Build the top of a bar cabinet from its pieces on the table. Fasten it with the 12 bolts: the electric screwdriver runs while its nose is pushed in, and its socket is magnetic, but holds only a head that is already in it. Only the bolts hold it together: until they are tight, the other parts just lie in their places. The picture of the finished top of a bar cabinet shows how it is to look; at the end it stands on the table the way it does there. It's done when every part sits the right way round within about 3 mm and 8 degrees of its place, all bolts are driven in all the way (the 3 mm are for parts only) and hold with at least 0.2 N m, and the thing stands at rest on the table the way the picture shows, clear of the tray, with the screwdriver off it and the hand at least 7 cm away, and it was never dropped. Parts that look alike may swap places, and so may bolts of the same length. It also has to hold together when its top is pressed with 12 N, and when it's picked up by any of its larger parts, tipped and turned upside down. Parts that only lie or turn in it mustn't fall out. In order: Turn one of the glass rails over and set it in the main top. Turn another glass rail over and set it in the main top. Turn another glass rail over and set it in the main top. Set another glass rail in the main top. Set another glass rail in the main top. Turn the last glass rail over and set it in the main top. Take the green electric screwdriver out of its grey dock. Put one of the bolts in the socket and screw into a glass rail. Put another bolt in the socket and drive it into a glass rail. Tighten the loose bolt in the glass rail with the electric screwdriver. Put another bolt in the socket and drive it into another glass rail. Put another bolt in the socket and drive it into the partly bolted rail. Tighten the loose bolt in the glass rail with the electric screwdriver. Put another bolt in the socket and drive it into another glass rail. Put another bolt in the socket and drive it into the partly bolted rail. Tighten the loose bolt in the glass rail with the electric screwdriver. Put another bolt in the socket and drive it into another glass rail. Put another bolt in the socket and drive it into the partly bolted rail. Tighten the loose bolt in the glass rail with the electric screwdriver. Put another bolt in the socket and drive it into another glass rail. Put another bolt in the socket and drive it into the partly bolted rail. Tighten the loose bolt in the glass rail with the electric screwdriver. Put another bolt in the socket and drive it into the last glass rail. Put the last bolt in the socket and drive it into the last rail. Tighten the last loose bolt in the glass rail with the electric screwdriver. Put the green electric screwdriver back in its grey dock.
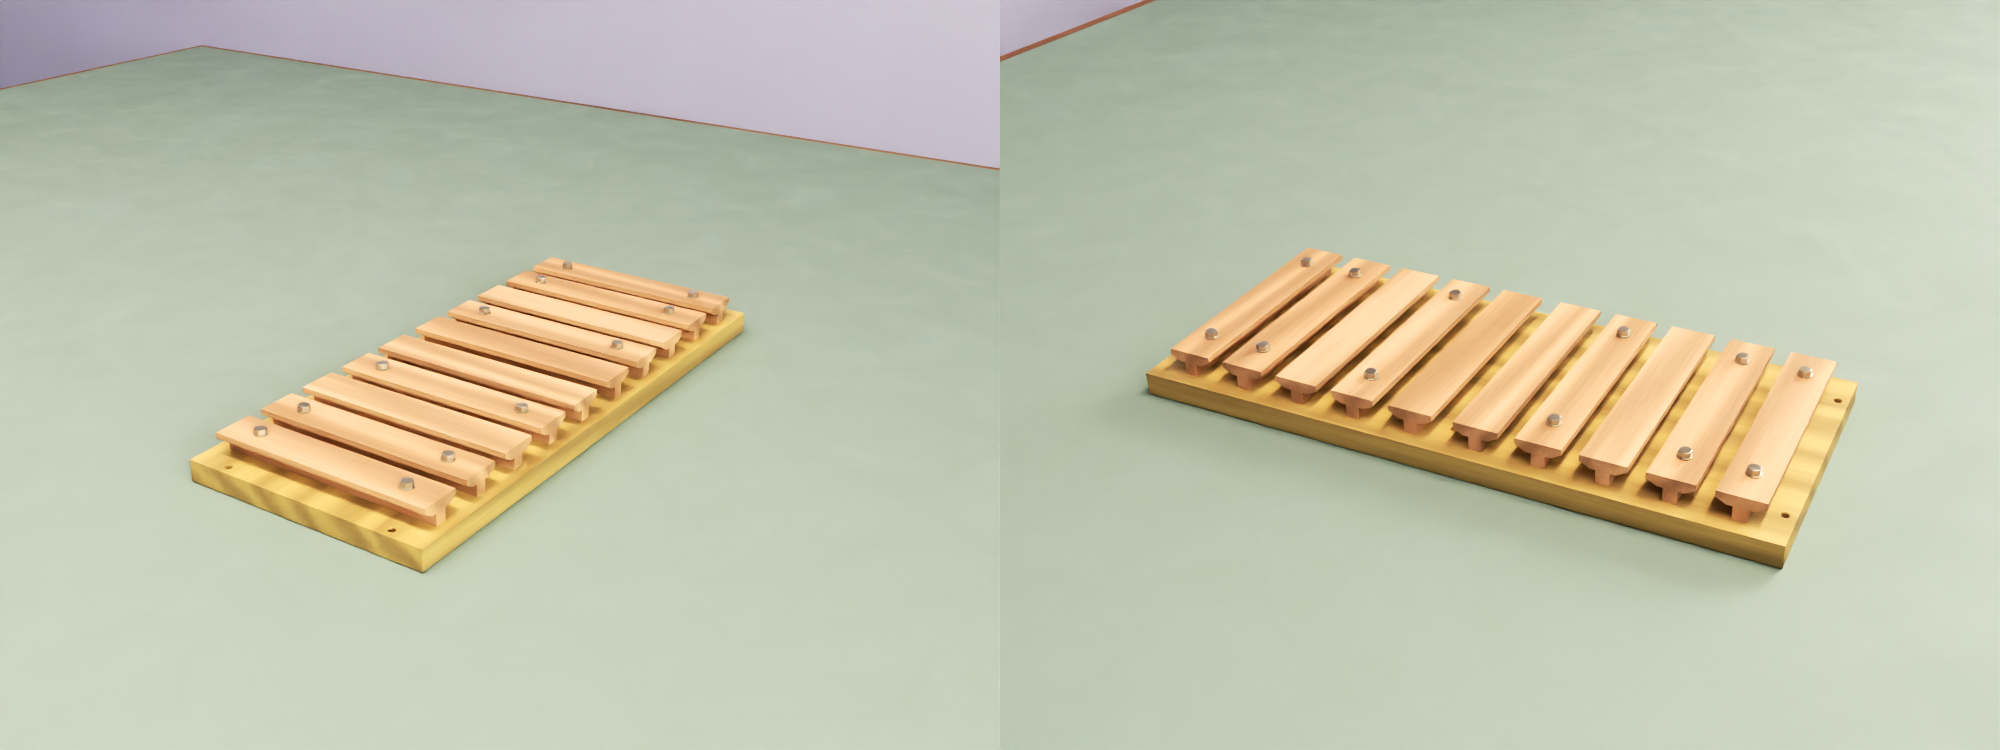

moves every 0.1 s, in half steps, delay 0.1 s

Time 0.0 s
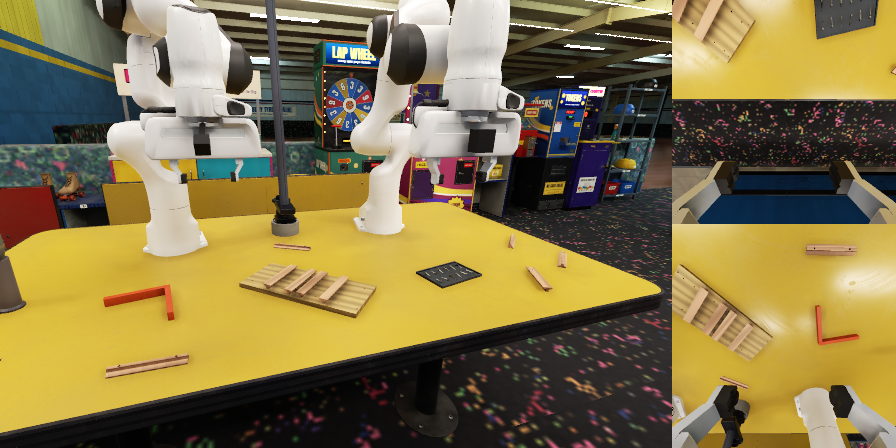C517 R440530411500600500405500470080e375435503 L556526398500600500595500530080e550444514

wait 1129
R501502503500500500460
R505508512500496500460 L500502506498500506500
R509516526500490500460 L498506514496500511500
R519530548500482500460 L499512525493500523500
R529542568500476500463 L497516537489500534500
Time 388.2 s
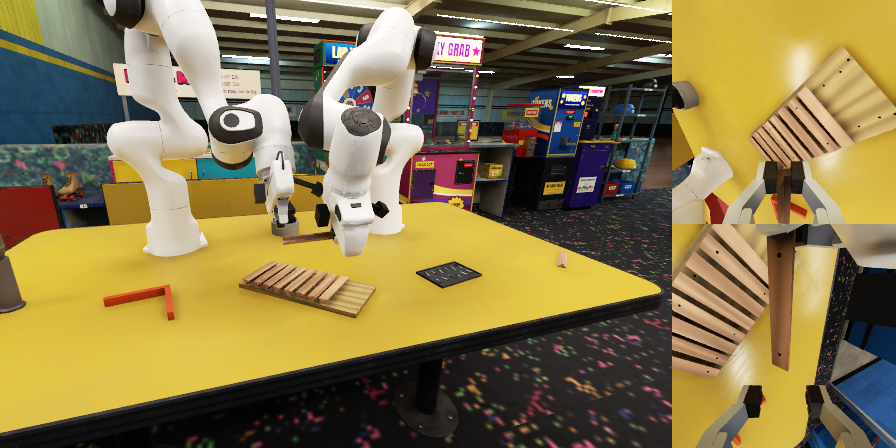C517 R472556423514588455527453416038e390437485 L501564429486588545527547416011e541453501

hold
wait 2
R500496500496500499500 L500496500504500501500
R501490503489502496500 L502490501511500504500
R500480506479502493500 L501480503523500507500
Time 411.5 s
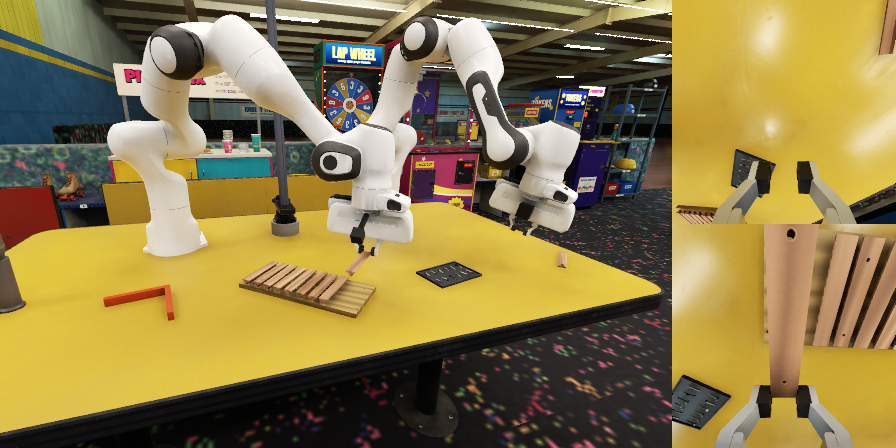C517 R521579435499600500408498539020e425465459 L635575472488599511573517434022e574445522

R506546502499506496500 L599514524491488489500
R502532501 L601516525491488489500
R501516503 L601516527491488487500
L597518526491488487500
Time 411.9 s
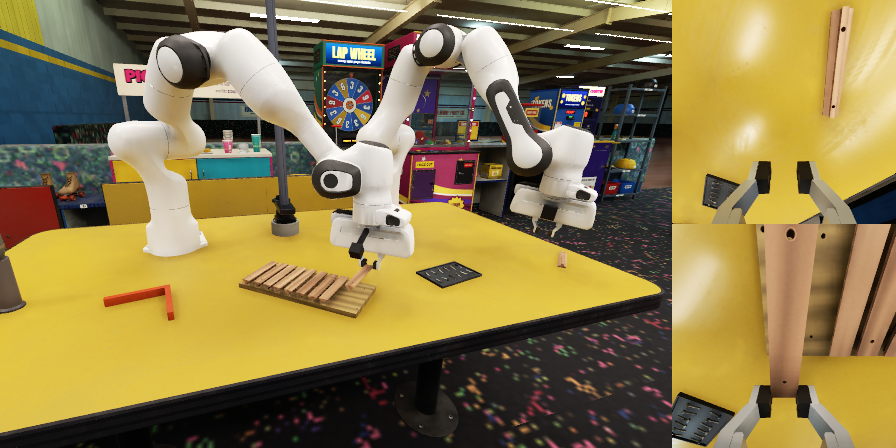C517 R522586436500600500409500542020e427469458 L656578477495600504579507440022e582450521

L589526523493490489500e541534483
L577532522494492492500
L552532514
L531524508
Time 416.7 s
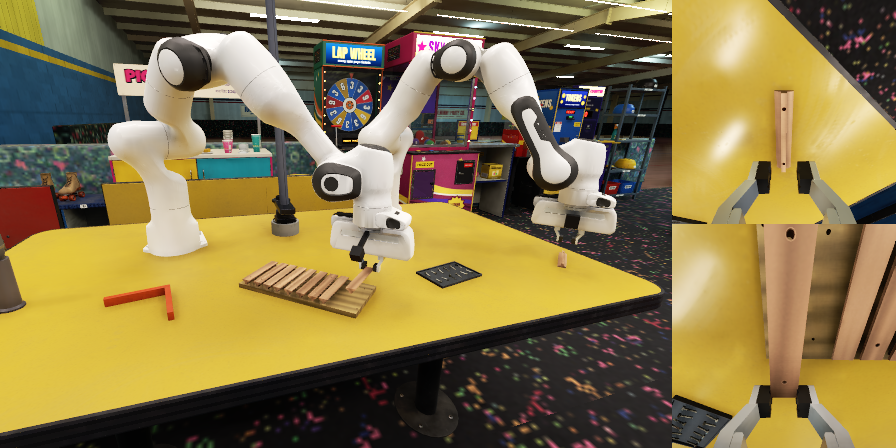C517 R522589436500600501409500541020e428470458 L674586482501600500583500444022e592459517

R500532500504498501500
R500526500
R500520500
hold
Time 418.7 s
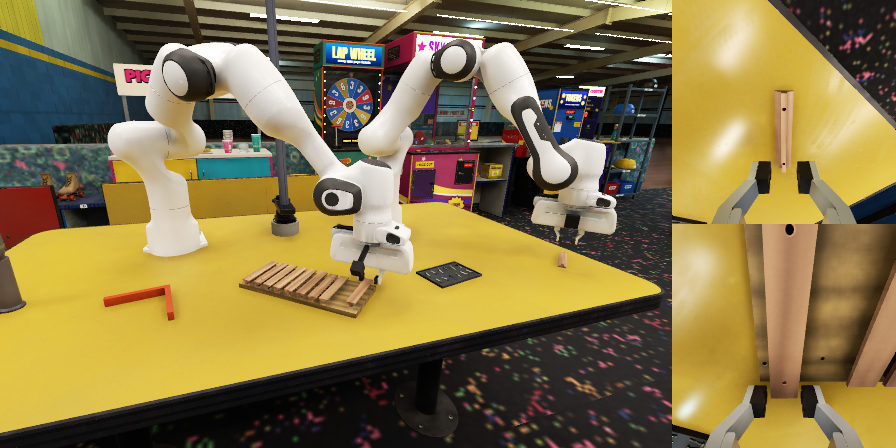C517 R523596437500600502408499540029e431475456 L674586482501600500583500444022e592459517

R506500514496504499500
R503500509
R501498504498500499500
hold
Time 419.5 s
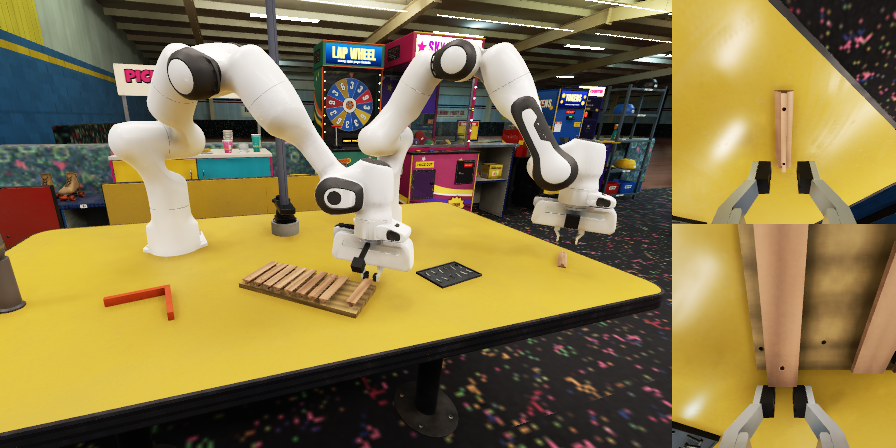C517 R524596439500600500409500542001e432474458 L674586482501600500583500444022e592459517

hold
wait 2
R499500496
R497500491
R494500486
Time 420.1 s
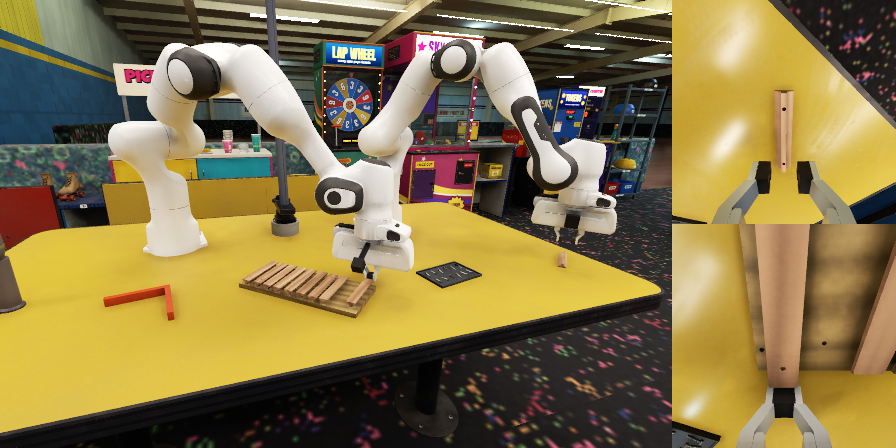C517 R523596438500600500409500542000e432474458 L673586482501600500583500444022e592459517

R492498485
R494498486
R495500488
R496502492
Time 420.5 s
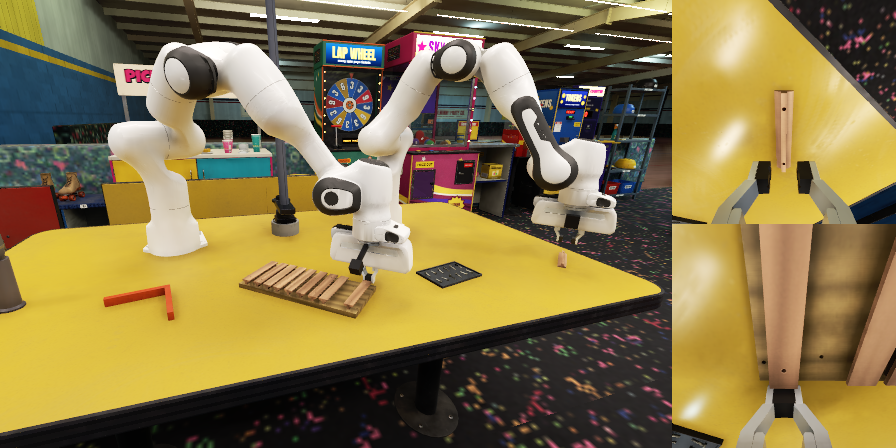C517 R522596436500600500409500542000e431474457 L674586482501600500583500444022e592459517

hold
hold
hold
hold
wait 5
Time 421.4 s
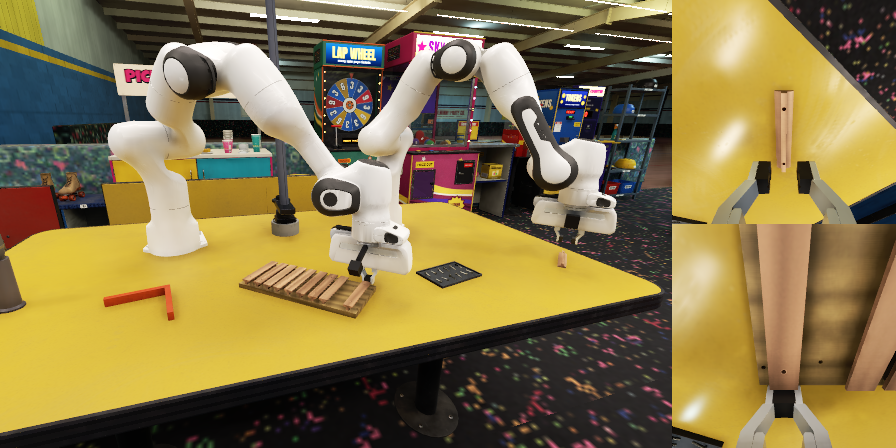C517 R522596435500600500409500542000e431474457 L673586482501600500583500444022e592459517

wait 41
R501496503 L500504500
R504490508 L497514497
R505478510 L494528494
R504460508 L492544493
R503450505 L495550494
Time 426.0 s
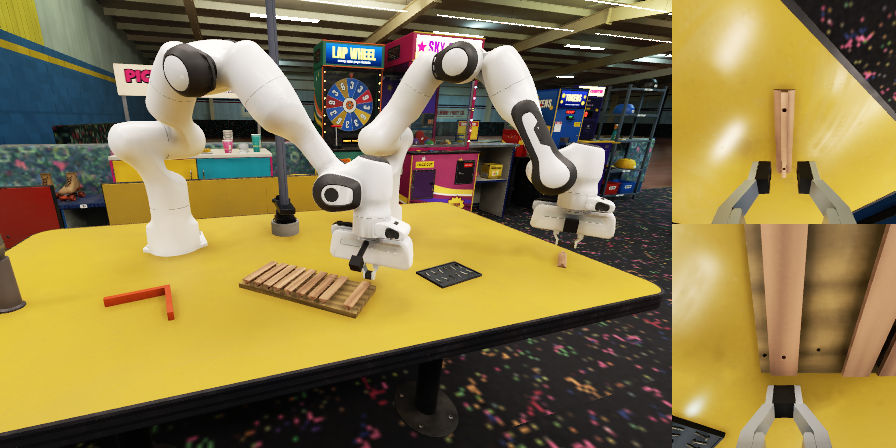C517 R523591437500600500409500542000e430471458 L672591481500600500583500444022e594461516

R501456503 L499542497
R499472502 L500526500
L502516501
R502496501 L502508501
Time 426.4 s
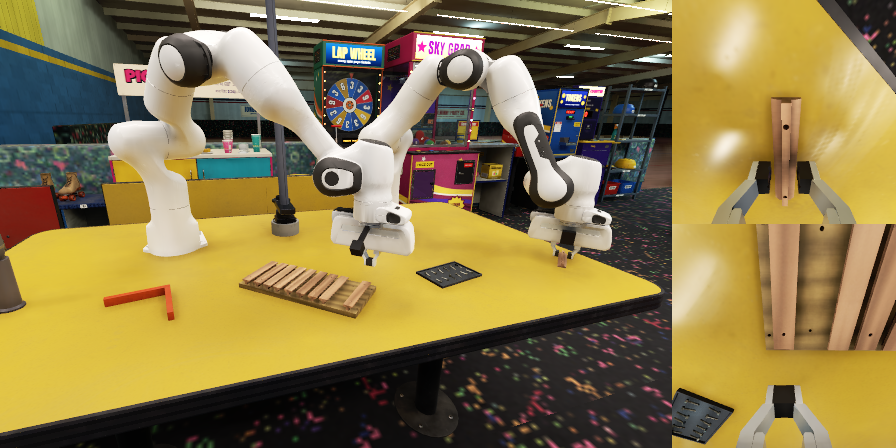C517 R523584437500600500409500542000e427467459 L672598481500600500583500444022e597465514

hold
L500500500
L500500500500500500478
hold
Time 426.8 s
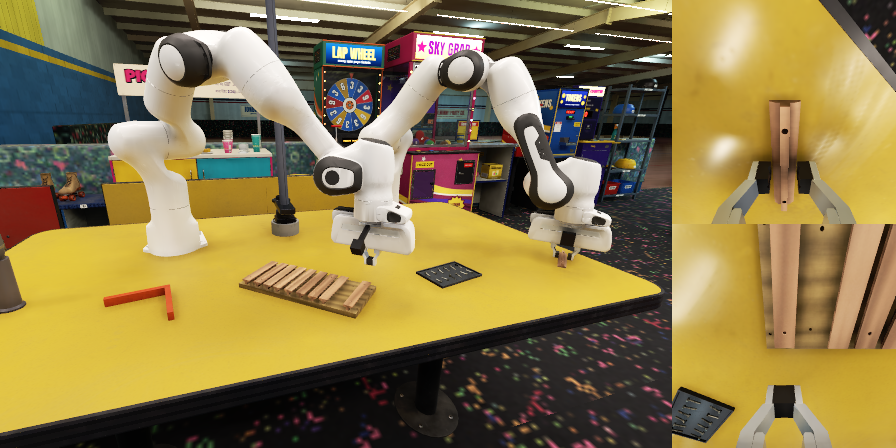C517 R523584437500600500409500542000e427468460 L673598481501600500583500444017e597466514

L500500500
hold
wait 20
R500498500 L500498500
R498488499 L500486500
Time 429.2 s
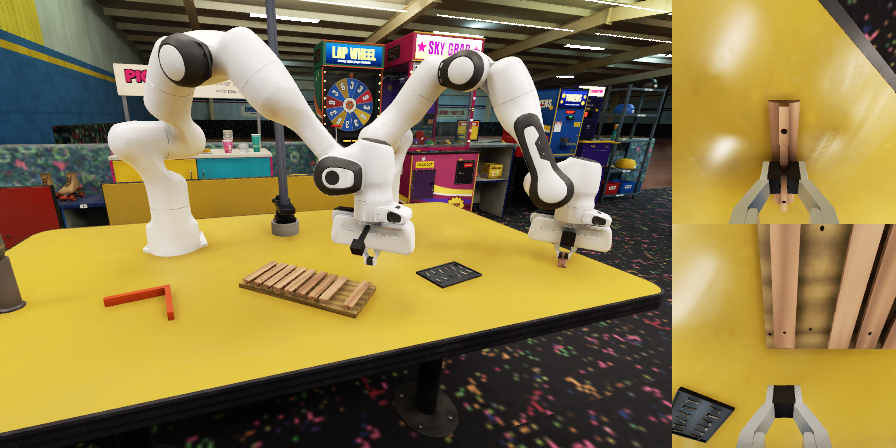C517 R523584437500600500409500542000e427468460 L673598481500600500583500444005e597466514

R499474497 L500468500
R499452497498498499500 L500438500
R496434499499496497500 L496414499
R489418503497492495500 L481402494503498505500
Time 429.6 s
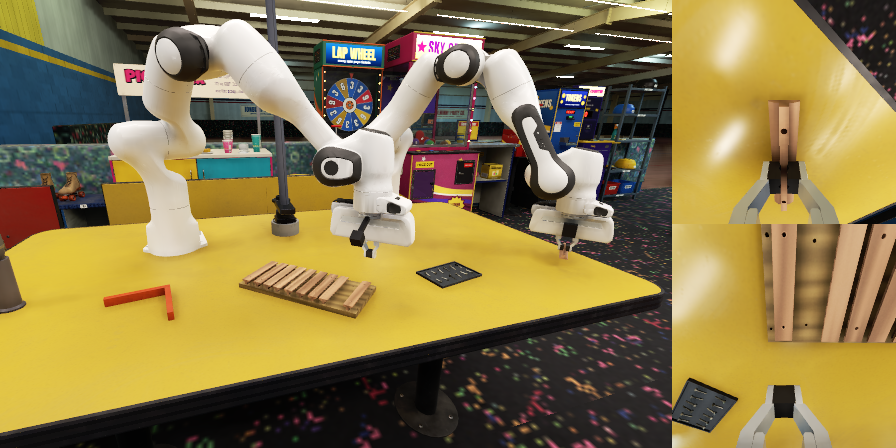C517 R522575437501600499409501541000e424462462 L672586481501600500583499444005e592459517

R476414503498488493538 L460406488507494511500
R471412499497484489500 L435424480510490516500
R466412494496480486500 L413446475512488521500
R463414493496478486500 L398470472514486523500
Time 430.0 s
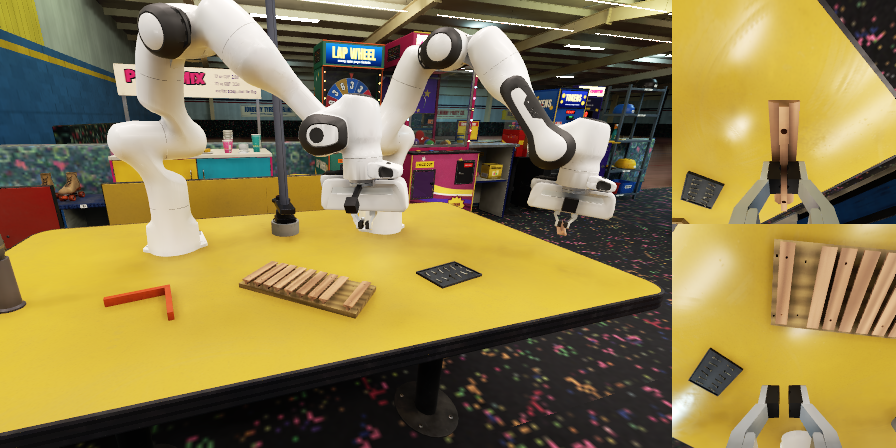C517 R517557437509600497405510530022e412450468 L660570477491599505586511450005e581449522

R460414494496476486500 L391482468515486526500
R458416495497476482500 L391488466515486528500
R456418499498476480500 L392488469513484527500
R452428500499476475500 L394488471511484526500
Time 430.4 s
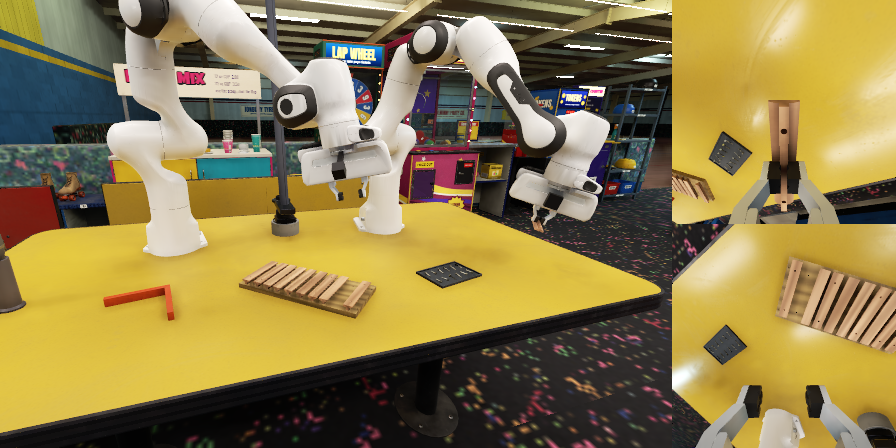C517 R509541436521598496403521514038e402442476 L640567472475596512587528460005e576447522

R448438499499476468500 L394486471509486526500
R449454497500478466500 L396486472509486526500
R457466497499482468500 L394488471510484528500
R463478497501484469500 L392488469508484530500
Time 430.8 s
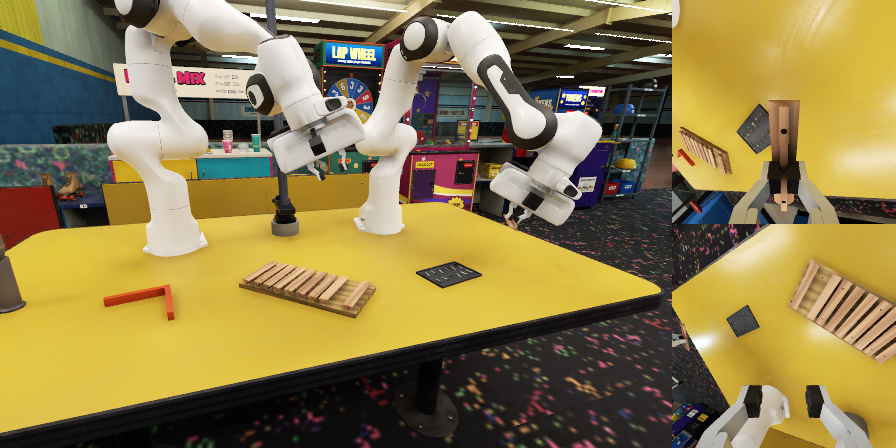C517 R499529436543590501410543497038e390436494 L618564466457589515585546473005e572444523

R464484495503486470500 L393486467508484530500
R460492494506486466500 L396484466506484527500
R456500495508486461500 L399486469506486527500
R454510494508486454500 L399486469504486528500
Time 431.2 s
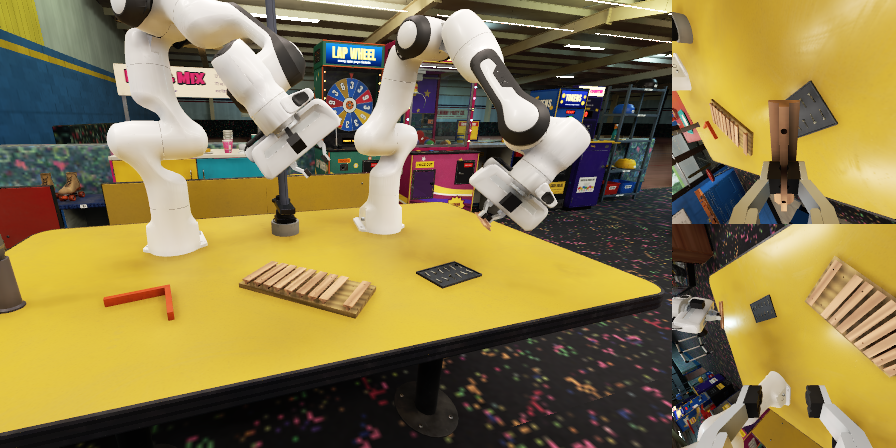C517 R489526435567573510427568489038e382435501 L593561458437576513575565486005e568444522

R455522497511486451500 L395486467504484528500
R454536498512488449500 L392484464501482530500
R456550499514490448500 L391486466501482530500
R456558499516490448500 L392486469501484530500
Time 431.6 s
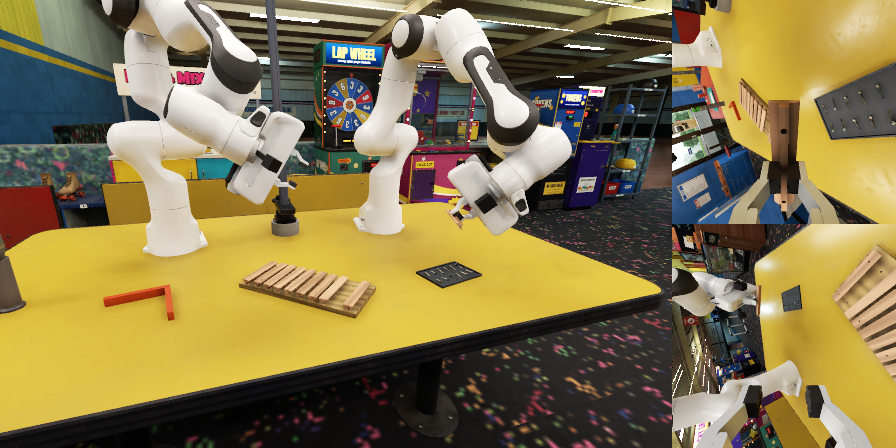C517 R481532435586547520454588488038e381435499 L574558452423564507563577495005e566443521

R454558498516490448500 L393486467501484530500
R461550498515492450500 L392484464499482529500
R476546503516494457500 L389486466499482529500
R496534507512494468500 L391488468497482529500
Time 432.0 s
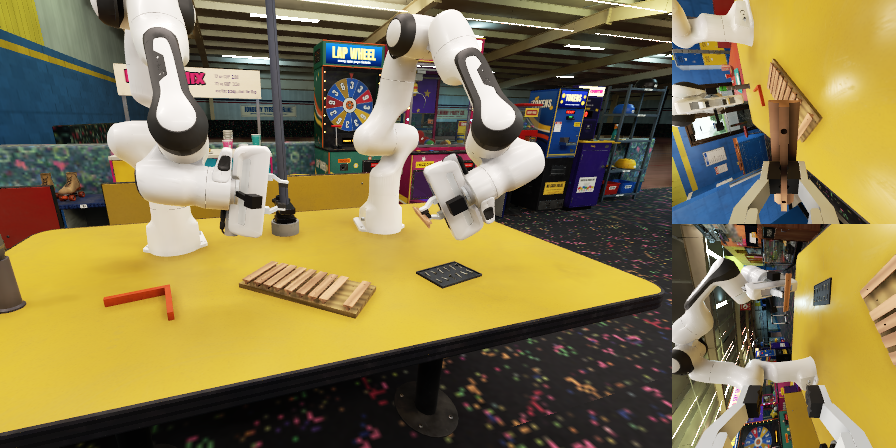C517 R473543434596508528493600497038e388439475 L548555444410544497544590502005e562443520

R512518508507496483500 L394488469497482530500
R517504507 L397486468495482530500
L397482466496484528500
L396480464496484528500
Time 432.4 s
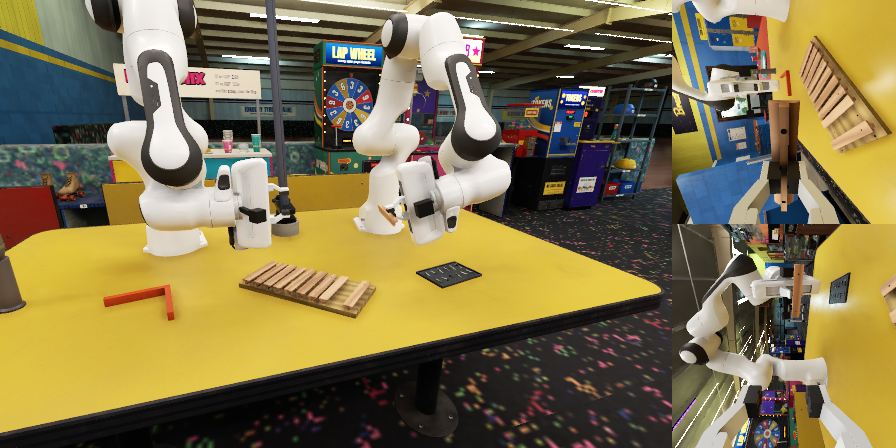C517 R475545436595499530501600499038e391442469 L529552438405527486527596504005e560444517

L394480465496482528500
L393482467494482527500
L391480468493484523500
L396486472495488517500
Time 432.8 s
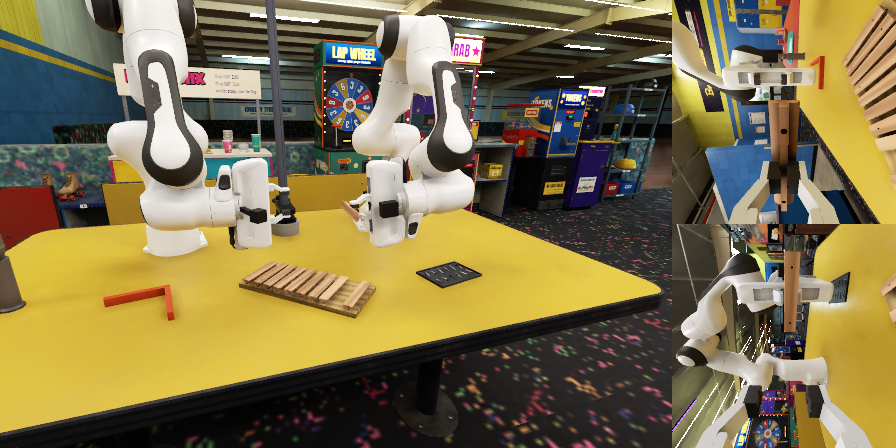C517 R475546436595500530500600500038e391442469 L507548431403508475507600502005e556445513

L410492474496492511500
L431500479500494506500
L448502484
L469502491
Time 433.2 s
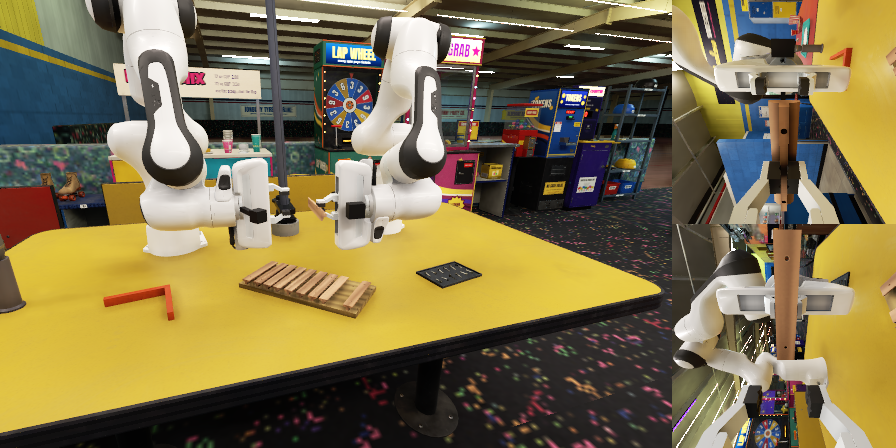C517 R475546436595500530500600500038e391442469 L490546426404500471500600500005e553448508

L487502496
hold
hold
L500500500
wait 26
R506502500
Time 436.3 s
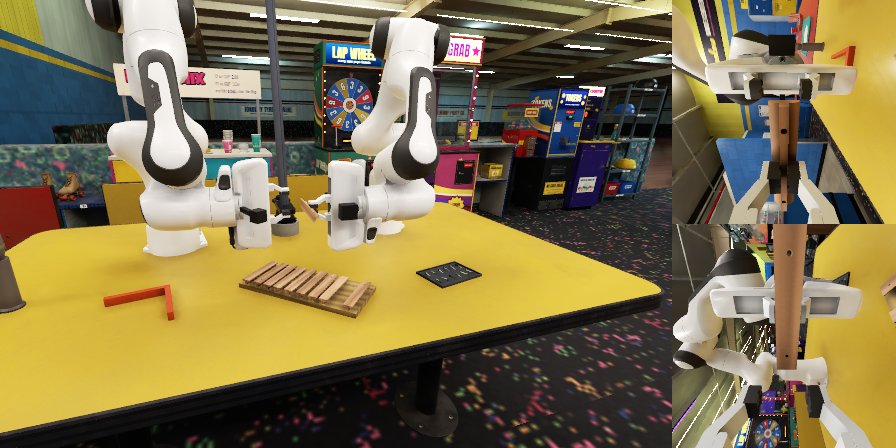C517 R475546436595500530500600500038e391442469 L487546425405500470500600501005e551448507

R514502502
R523502507
R528504511
R527504513
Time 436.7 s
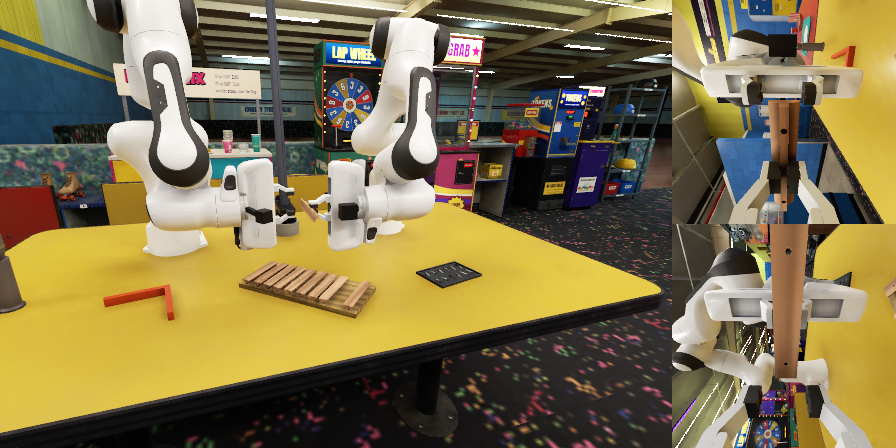C517 R479546437595500530500600500038e393442468 L487546425405500470500600501005e551448507

R522502509
R513500504
R506500502
hold
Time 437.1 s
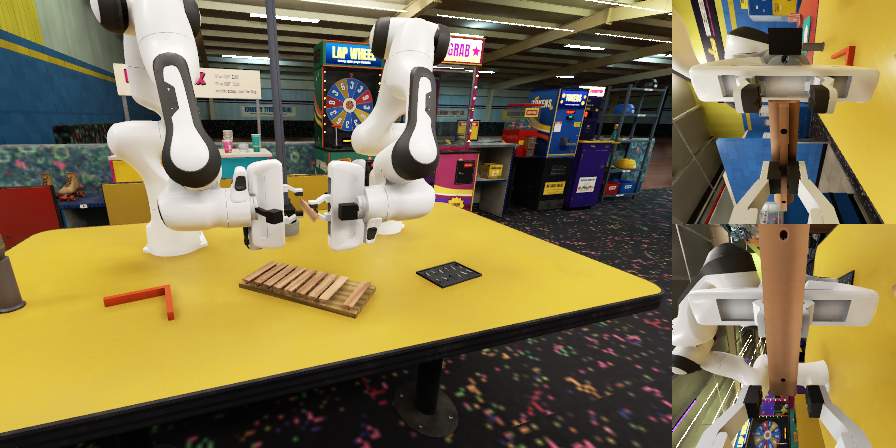C517 R482546438595500530500600500038e394443468 L487546425405500470500600501005e551448507

hold
R500500500500500500462
hold
hold
hold
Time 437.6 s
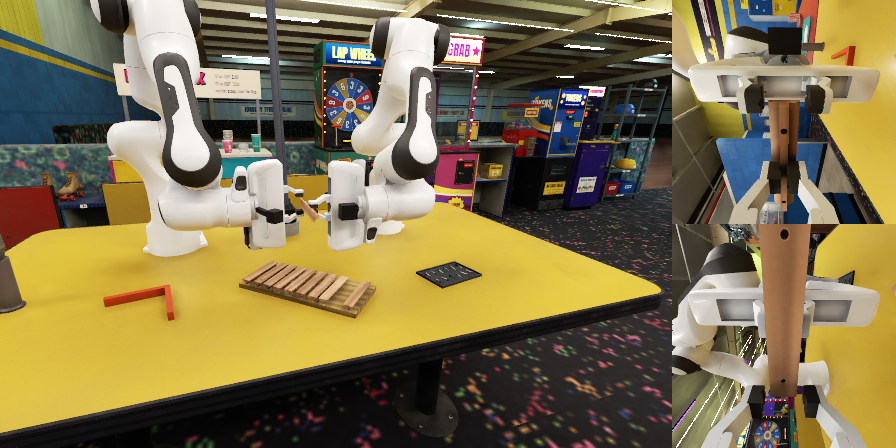C517 R482546438595500530501600500021e394443468 L487546425405500470500600501005e551448507

hold
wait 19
L500500500499500502517
hold
L500500500500500500500
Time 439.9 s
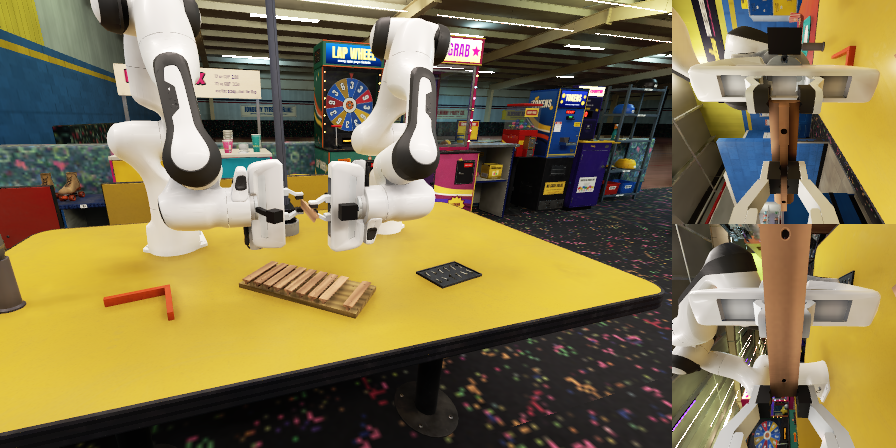C517 R482546438595500530500600500020e394443468 L487546425405500470500600500012e551448507

hold
R499500497 L502500501
R494498494499500504500 L511500504
R492498491496500511500 L527498506
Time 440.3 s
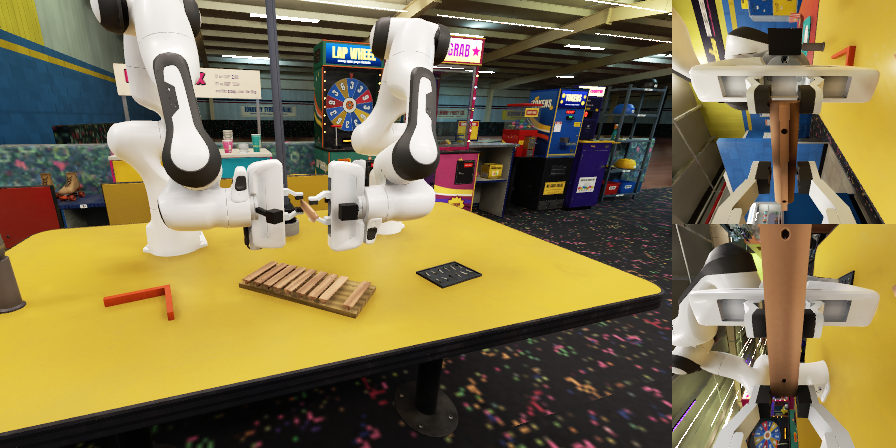C517 R482546438595501530500600500020e394442469 L488546425405500470500600500022e552448507

R513498491491500529500 L550500513
R536500492486498544500 L571502522501500496500
R550498493483500553500 L587504525504498487500
R553498491480502557500 L591504524508498475500
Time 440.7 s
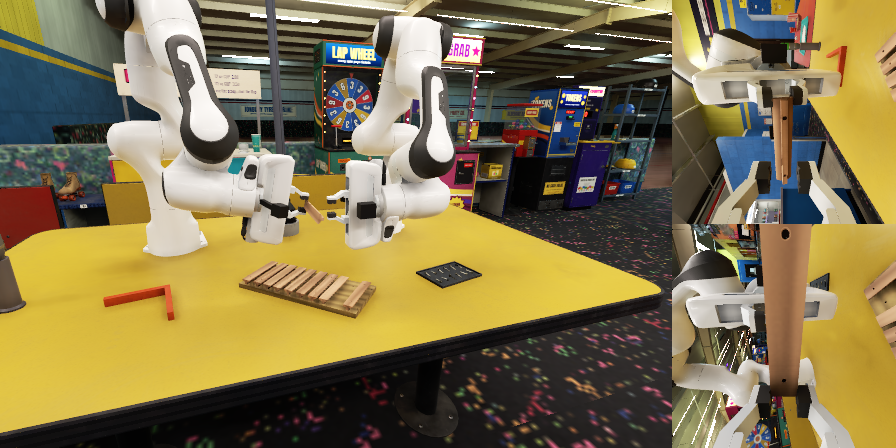C517 R486547436592524531477597493020e392440475 L499547428405502469502600501022e554447510

R555496492480502559500 L593506523511498464500
R555498490480504557500 L593508523516496457500
R552502493481508555500 L589510523516496455500
R547508498482512551500 L585510524516496457500
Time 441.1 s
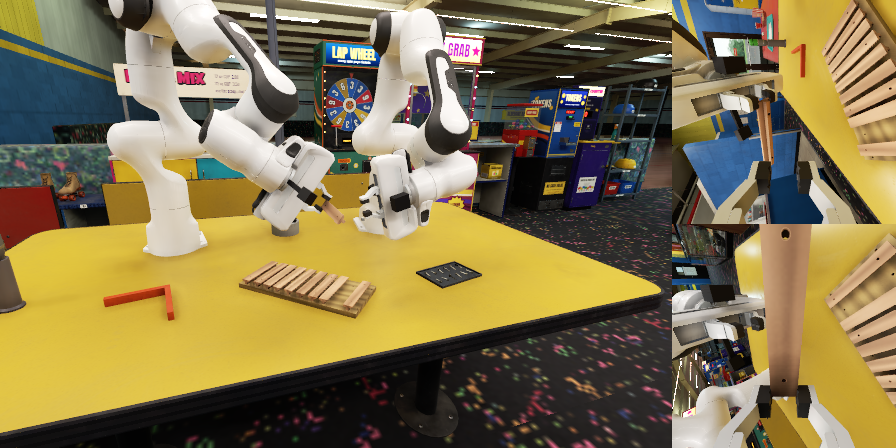C517 R498547434571567522436574482020e396439481 L521548434411534468532594512022e552439525

R542512500486514546500 L585510524515496457500
R537516501488514540500 L590510521516496455500
R535522502489516536500 L592512520518496455500
R532526504491520535500 L595508523519494453500
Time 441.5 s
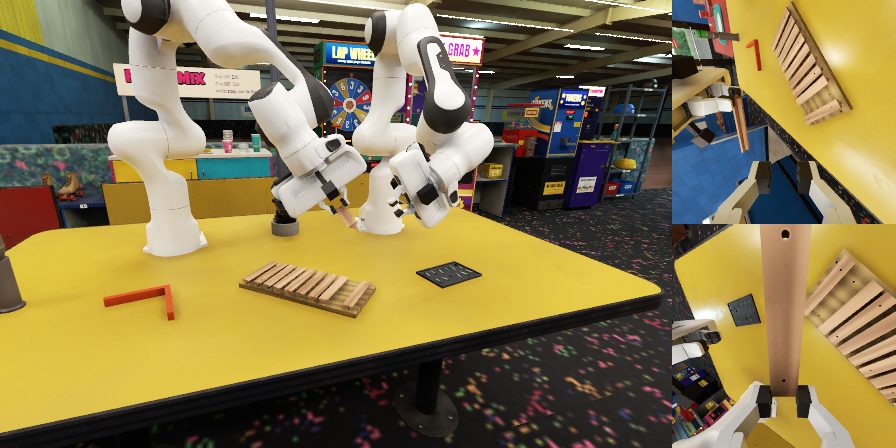C517 R506550434547587510414548485020e403442480 L540551439427563471558578524022e549436535

R530534505493524536500e546520502 L597510526519494453500
R528544504497530537500e557524511 L592512526518496455500
R523556507499536537500 L592516528518496455500
R520564510500542534500 L597510526519496453500
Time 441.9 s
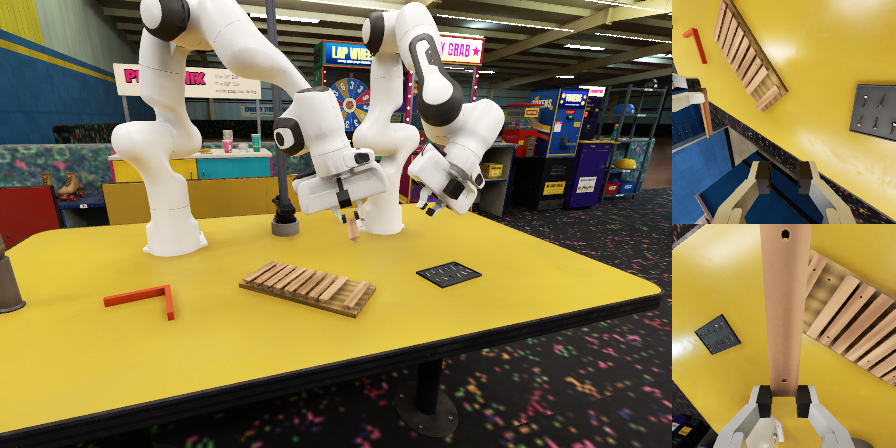C517 R511557434526597501403526501020e411445481 L557553444449583478576556534022e548436539

R517576514501546530500 L601508525521494454500
R514586517504546526500 L602506523522494455500
R510588516504538520500 L592504520522496457500
R507580513505524512500 L580504519518496462500
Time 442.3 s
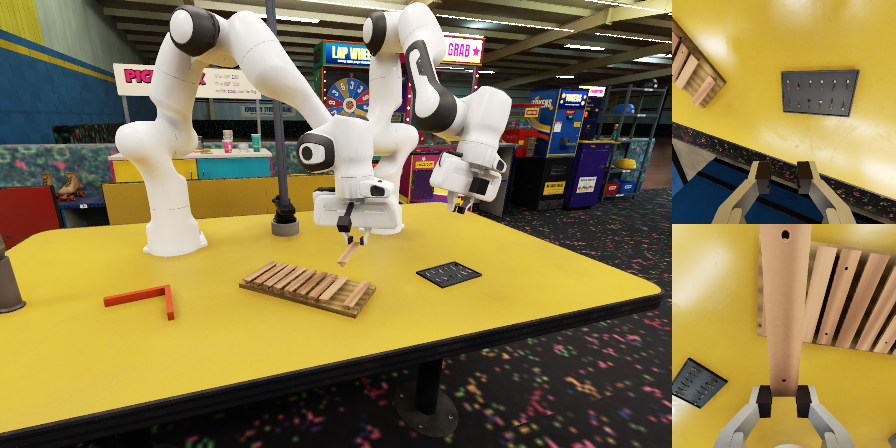C517 R514576437502600499407503537020e428457482 L580554450483598492588519544022e548435540

R503566509503512505500 L564502516514496469500
R503548503 L543504509509498478500
R504530501 L523504501506500487500
R502512501500500500500 L509502499
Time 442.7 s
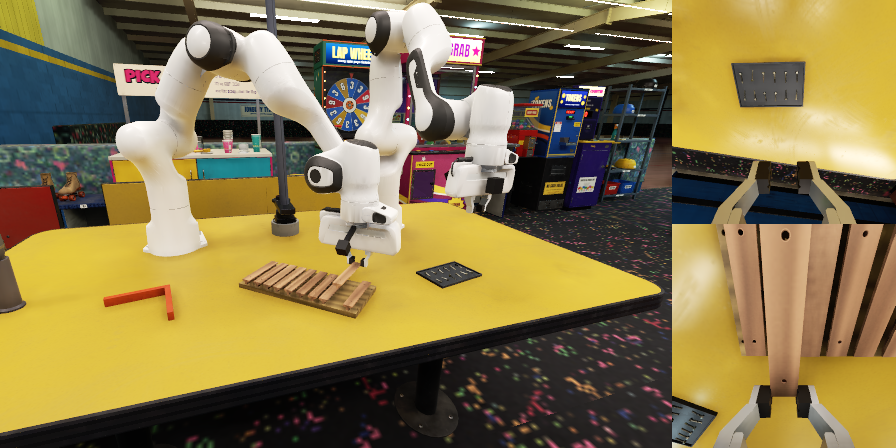C517 R515586439500600500409500542020e433462481 L590555452499600499588501547022e550436540

hold
hold
hold
L500500500
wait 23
R500502500
R500512500
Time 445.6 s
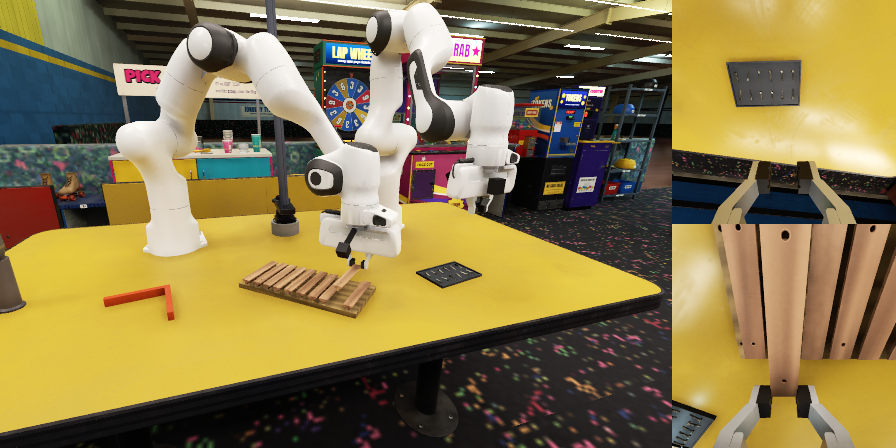C517 R515587439500600500409500542020e434463481 L591555452500600500588500547022e550436539

R500524500502500501500
R501532498
R503530499
R502526501
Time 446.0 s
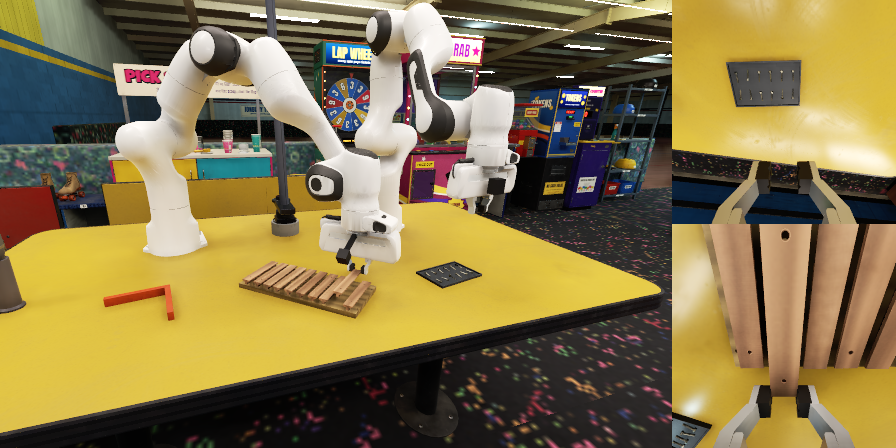C517 R515591438500600501409499542020e436466480 L591555452500600500588500547022e550436539

R500520500
R500512500
R500504500501500498515
R500502500501500498508
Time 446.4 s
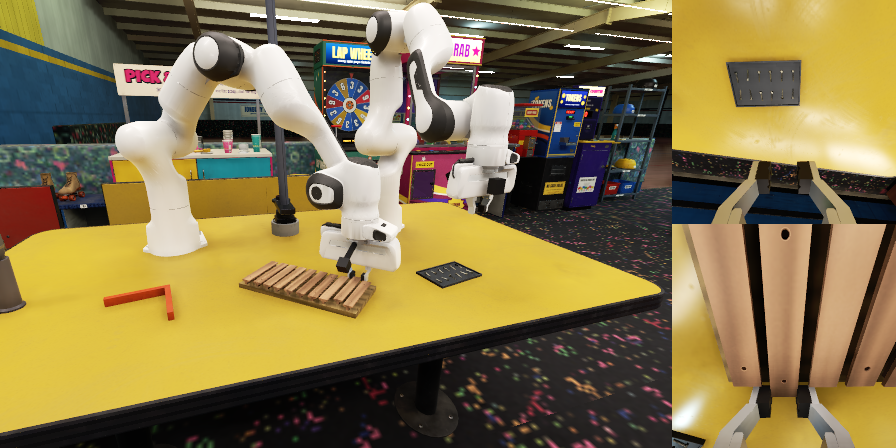C517 R516595438500600501409500542020e437468479 L591555452500600500588500547022e550436539

R500502500500500500500
hold
hold
hold
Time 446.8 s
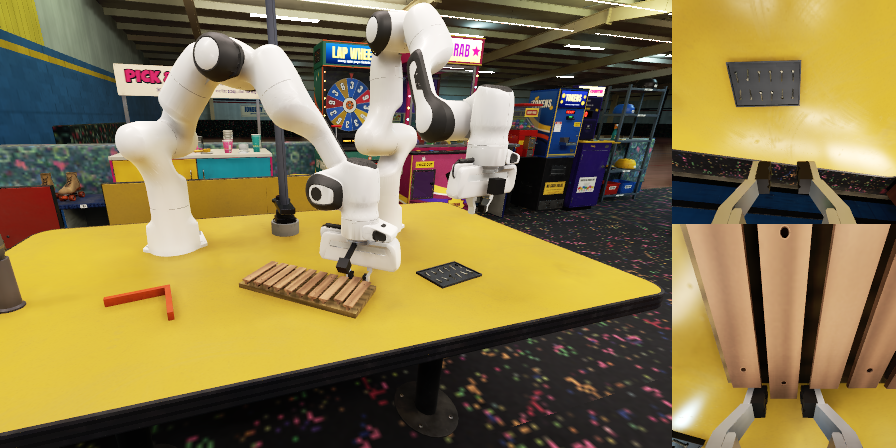C517 R516596438500600501409500542028e437468479 L591555452500600500588500547022e550436539

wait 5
R501500504
R505502510
R508502515
R509502518497500501500
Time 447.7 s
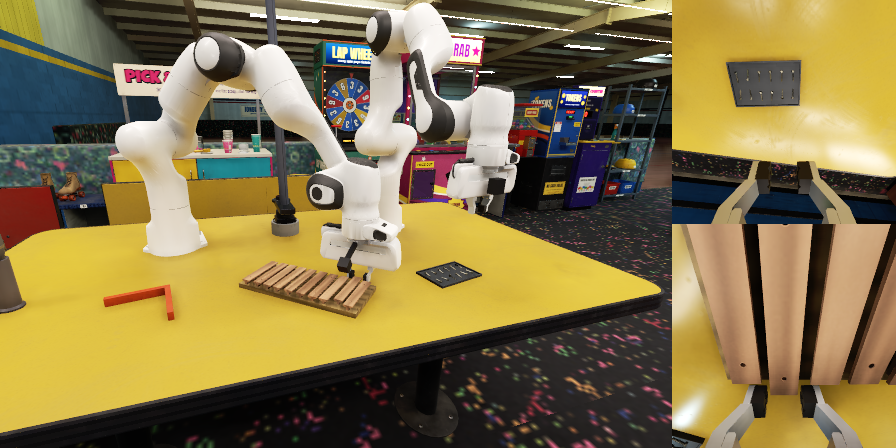C517 R517596440500600501409500542028e438468479 L591555452500600500588500547022e550436539

R507500513
R504500508
hold
R499500502501500498471
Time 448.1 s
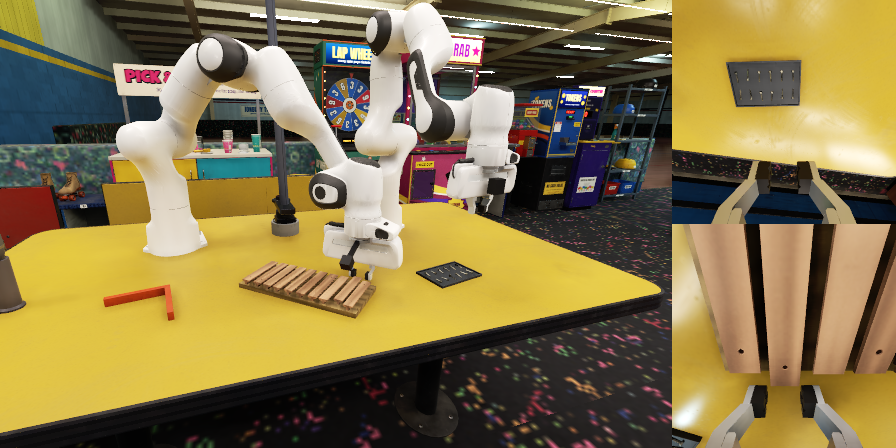C517 R517596442500600500409500542028e438469481 L591555452500600500588500547022e550436539

hold
hold
hold
hold
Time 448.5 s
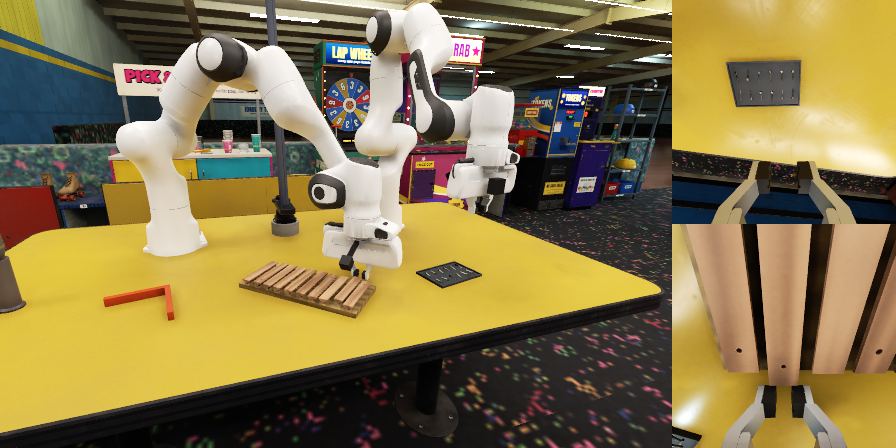C517 R517596442500600500409500542000e438468481 L591555452500600500588500547022e550436539

hold
hold
R499500496
R496500492
R493500487
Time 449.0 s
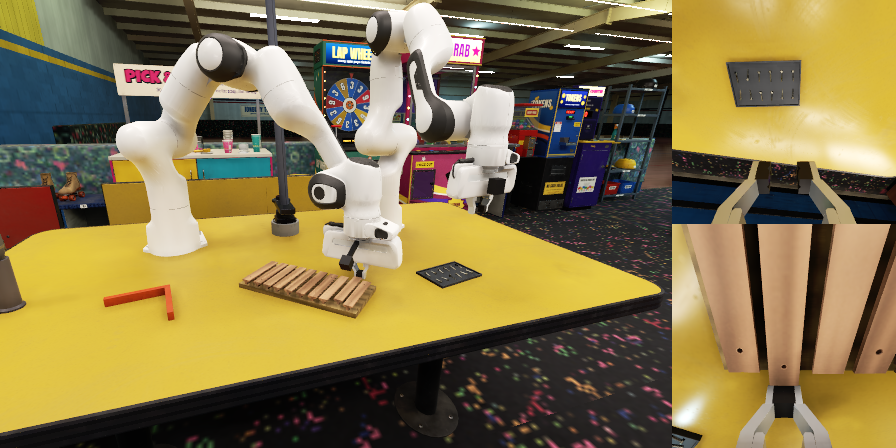C517 R517596441501600500409501542000e438468480 L591555452500600500588500547022e550436539

R492500485
R492500485
R495500488
R497498495
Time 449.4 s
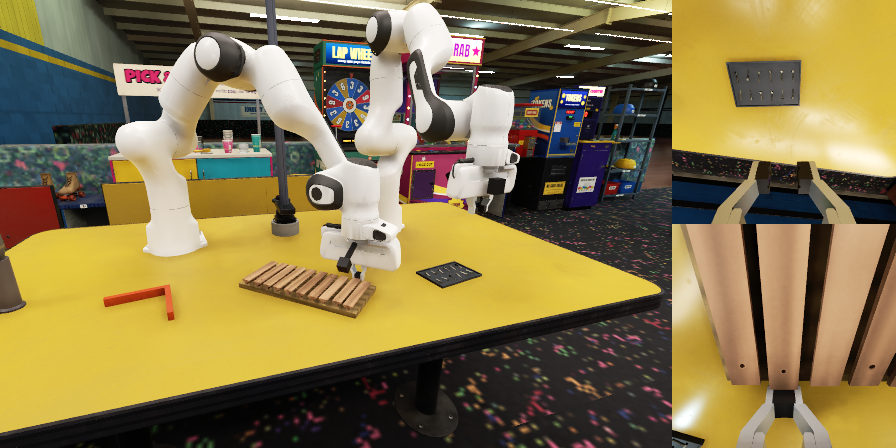C517 R516596439500600500409500542000e438468479 L591555452500600500588500547022e550436539

R499500497
hold
hold
hold
